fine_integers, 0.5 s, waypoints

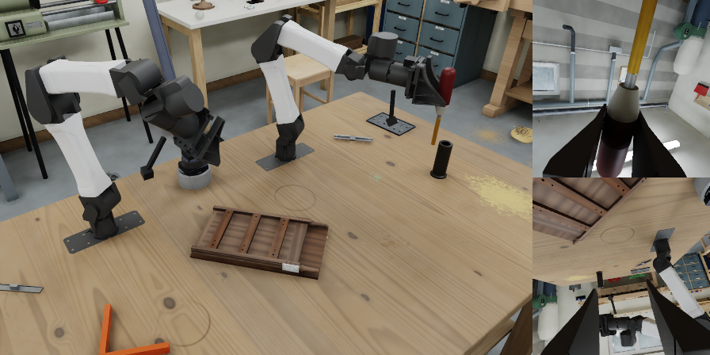R 252 -75 239, -5 74 -67, -100 -6 0, 58. L 443 505 281, 92 38 -3, -38 92 3, 35. Camera 1027 -464 782, -67 47 -58, 59 81 -2
25248,-7496,23945,-17854,16760,7971,5811,44307,50484,28094,-2886,15805,3258,3515

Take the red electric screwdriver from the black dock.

24860,-4813,25324,-18629,14841,7582,5809,42145,33307,27221,1838,16143,-615,3016
